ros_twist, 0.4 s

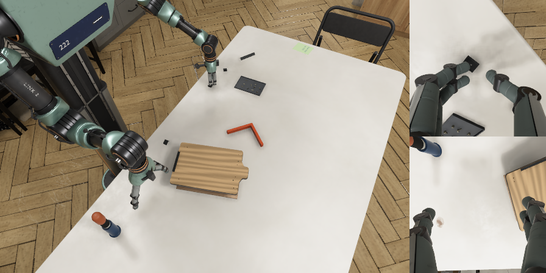R 464 -219 283, 0 0 -100, 0 100 0, 126, tips 0 -75 146, 12 74 147, -12 74 147. L 256 506 29, 0 1 -100, -63 78 1, 24, tips 0 21 146, 12 -20 147, -12 -20 147. Base. Camera 835 -404 1088, -33 45 -83, 85 52 -5

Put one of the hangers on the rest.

right_twist: {linear: {x: 0.000, y: 0.000, z: 0.000}, angular: {x: 0.00, y: 0.00, z: 0.00}}
right_gripper: {position: 0.126}
right_thumb: {thumb_x: 0.000, thumb_y: 0.000, thumb_z: 0.000}
right_index: {index_x: 0.000, index_y: 0.000, index_z: 0.000}
right_middle: {middle_x: 0.000, middle_y: 0.000, middle_z: 0.000}
left_twist: {linear: {x: 0.002, y: -0.018, z: -0.006}, angular: {x: 0.00, y: 0.00, z: 0.00}}
left_gripper: {position: 0.024}
left_thumb: {thumb_x: 0.000, thumb_y: 0.000, thumb_z: 0.000}
left_index: {index_x: 0.000, index_y: 0.000, index_z: 0.000}
left_middle: {middle_x: 0.000, middle_y: 0.000, middle_z: 0.000}
cmd_vel: {linear: {x: 0.000, y: 0.000}, angular: {z: 0.000}}
